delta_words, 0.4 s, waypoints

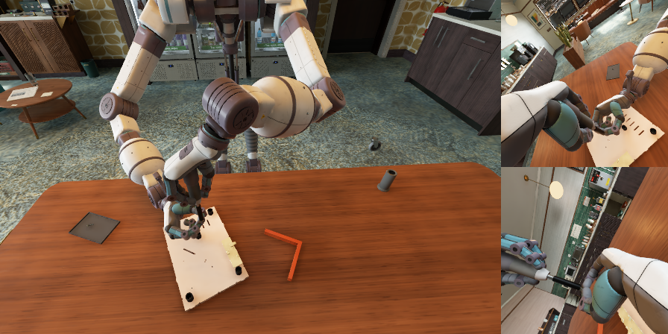R -143 560 367, 95 -21 -21, -20 6 -98, 0, tips 24 50 133, 28 66 135, 9 56 79. L -144 433 365, 6 100 -4, 95 -5 31, 17, tips 23 -38 152, 34 -81 154, 8 -70 152. Base. Camera 1487, -1 68 73, 100 2 0

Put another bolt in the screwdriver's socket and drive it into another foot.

R away 1t501508495i502492495m500500501 L down 5 tipaway 0 close 15t502468487i497519494m501508496 B500500500
